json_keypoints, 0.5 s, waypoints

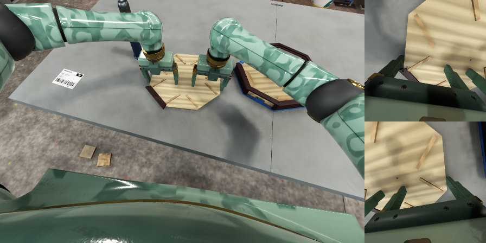R 561 -38 19, 1 7 -100, 0 -100 -7, 102. L 561 142 19, 0 -7 -100, 0 -100 7, 102. Base. Camera 170 9 491, 43 6 -90, 14 -99 0
{"right": {"points": [560.5, -45.8, 138.5, 561.2, 23.1, 22.8, 561.0, -98.8, 14.7]}, "left": {"points": [560.6, 150.9, 138.6, 560.7, 81.3, 23.3, 560.5, 203.4, 14.6]}, "base": [0.0, 0.0, 0.000]}

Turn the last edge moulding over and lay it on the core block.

{"right": {"points": [559.4, -43.1, 139.6, 560.0, 27.2, 25.2, 559.9, -92.7, 14.8]}, "left": {"points": [559.9, 147.0, 139.8, 559.9, 76.1, 25.8, 560.0, 196.1, 14.9]}, "base": [-32.8, 18.7, -0.023]}
